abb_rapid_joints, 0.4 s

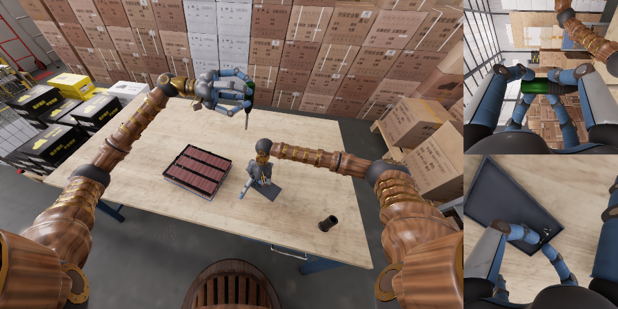R joints 44 66 -107 103 63 -80 17, 607 -144 7, 0 0 -100, 67 74 0, 14, tips 0 -17 163, 144 0 159, 0 17 162, -144 0 160. L joints 41 59 -64 103 131 -59 -10, 636 -55 527, -18 -98 -1, -71 14 -69, 39, tips 0 31 176, 30 2 177, -1 -28 176, -28 -2 176. Torso joints 354. Base. Head 0 50. Camera 115 0 834, 64 0 -77, 0 -100 0
T_ROB_R: MoveAbsJ [44.0,66.2,-106.9,103.0,62.6,-80.2,17.3], vmax, fine, tool0;
T_ROB_R: g_MoveTo 14.1;
T_ROB_R: Set_thumb [0.0,-17.1,163.1];
T_ROB_R: Set_index [144.0,0.2,159.4];
T_ROB_R: Set_middle [-0.3,16.6,162.4];
T_ROB_R: Set_ring [-143.7,-0.2,159.7];
T_ROB_L: MoveAbsJ [41.0,58.6,-64.0,102.8,130.8,-58.8,-9.7], vmax, fine, tool0;
T_ROB_L: g_MoveTo 38.6;
T_ROB_L: Set_thumb [0.0,30.7,176.5];
T_ROB_L: Set_index [30.1,1.9,176.6];
T_ROB_L: Set_middle [-1.2,-27.5,176.5];
T_ROB_L: Set_ring [-27.9,-1.9,176.5];
Set_torso [354.4];
Set_base [0.0,0.0,0.0];
Set_head [0.0,50.1];

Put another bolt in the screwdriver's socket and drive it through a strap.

T_ROB_R: MoveAbsJ [44.1,66.1,-107.0,103.0,62.4,-80.1,17.3], vmax, fine, tool0;
T_ROB_R: g_MoveTo 5.1;
T_ROB_R: Set_thumb [0.0,-12.6,163.0];
T_ROB_R: Set_index [146.5,0.2,156.9];
T_ROB_R: Set_middle [-0.3,12.3,162.9];
T_ROB_R: Set_ring [-145.7,-0.2,157.7];
T_ROB_L: g_MoveTo 23.7;
T_ROB_L: Set_thumb [-3.0,9.7,165.4];
T_ROB_L: Set_index [-1.3,-18.3,156.1];
T_ROB_L: Set_middle [17.9,3.4,156.5];
T_ROB_L: Set_ring [1.6,17.5,157.3];
Set_head [-0.1,50.2];
